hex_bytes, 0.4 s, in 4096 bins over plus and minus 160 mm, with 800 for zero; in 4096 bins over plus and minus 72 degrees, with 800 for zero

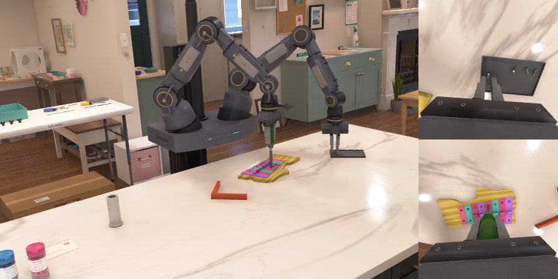R 211 529 1755, -1 100 0, -58 0 -82, 29. L 518 643 1935, 0 100 -1, 98 0 -18, 12. Base. Camera 1434, -2 28 96, 100 7 0

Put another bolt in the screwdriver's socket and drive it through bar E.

803802852800800800FFF84C7FD84D800800800E52800800800
